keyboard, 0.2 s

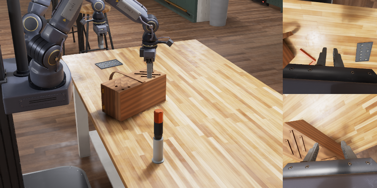R 34 691 1645, 0 100 1, -10 1 -100, 62. L -223 702 2043, 1 100 0, -34 0 94, 17. Base. Camera 1673, 0 44 90, 100 1 0

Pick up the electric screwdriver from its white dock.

R> d2 r6 s46 q1
